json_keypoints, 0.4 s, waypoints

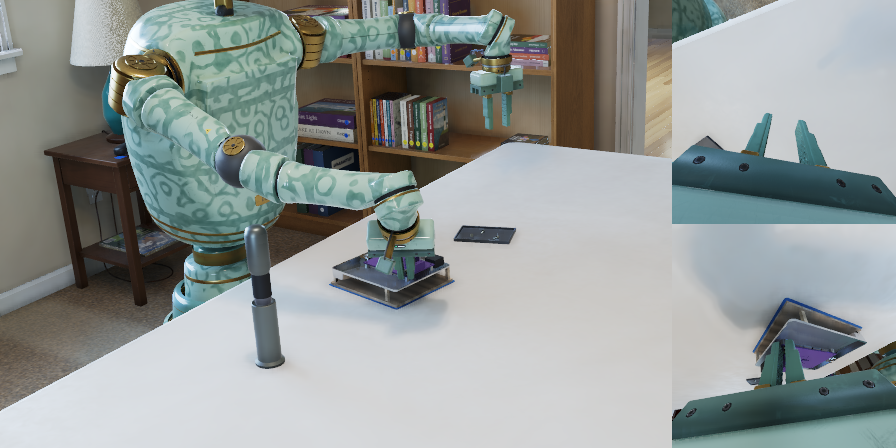R 612 -144 818, -26 46 -85, -87 -49 0, 6. L 458 475 922, 0 0 -100, 50 87 0, 34. Base. Camera 1507 -1424 1476, -59 73 -34, 79 61 -8
{"right": {"points": [643.7, -199.2, 920.0, 623.4, -137.7, 818.2, 600.7, -150.5, 818.3]}, "left": {"points": [458.2, 475.1, 1042.4, 471.8, 498.2, 922.4, 444.8, 451.8, 922.4]}, "base": [0.0, 0.0, 0.000]}

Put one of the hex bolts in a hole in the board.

{"right": {"points": [644.3, -198.1, 918.6, 623.9, -136.9, 816.6, 602.1, -149.3, 816.7]}, "left": {"points": [458.6, 475.1, 1042.1, 472.1, 498.2, 922.1, 445.2, 451.8, 922.1]}, "base": [0.0, -0.1, 0.000]}
